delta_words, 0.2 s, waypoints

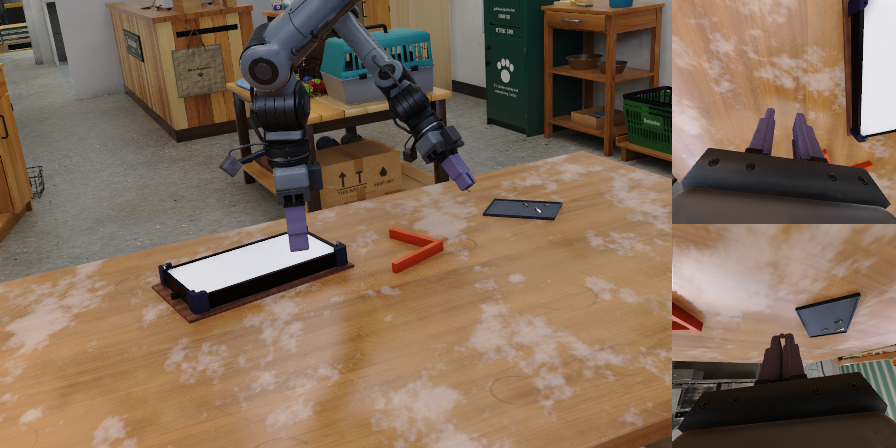R 224 506 1550, 47 74 -48, 62 10 77, 6. L -99 430 1116, 0 100 0, -10 0 99, 28. Base. Camera 583, -3 35 94, 100 10 0

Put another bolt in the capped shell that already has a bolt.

R left 47 up 8 near 19 tipnear 1 ccw 5 tipleft 6 close 2 L right 0 B500500500
